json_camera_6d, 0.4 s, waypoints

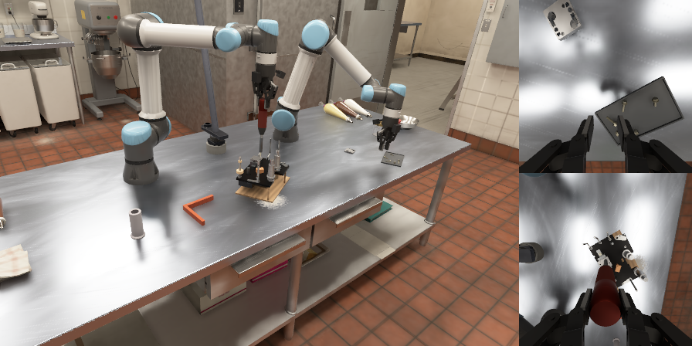R 16 -283 1450, -6 89 46, 62 39 -68, 37. L 619 -136 1815, -9 91 40, 84 -15 52, 34. Camera 775, 4 -89 -46
{"right": {"position": [0.016, -0.283, 1.450], "rotation": [0.779, -0.249, 0.576, 0.625, 0.391, -0.676], "gripper": 0.037}, "left": {"position": [0.619, -0.136, 1.815], "rotation": [-0.532, -0.380, 0.756, 0.842, -0.146, 0.519], "gripper": 0.034}}

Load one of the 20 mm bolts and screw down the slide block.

{"right": {"position": [0.015, -0.284, 1.450], "rotation": [0.779, -0.248, 0.576, 0.625, 0.390, -0.676], "gripper": 0.000}, "left": {"position": [0.645, -0.136, 1.831], "rotation": [-0.469, -0.303, 0.830, 0.883, -0.180, 0.434], "gripper": 0.034}}
